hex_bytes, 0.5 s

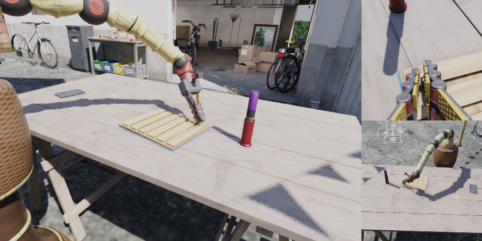R 103 385 893, 34 77 -54, -78 -9 -62, 6. Base. Camera 437, 2 41 91, 100 -4 0

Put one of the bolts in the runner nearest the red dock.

7DA7E781A800800800FBD800800800
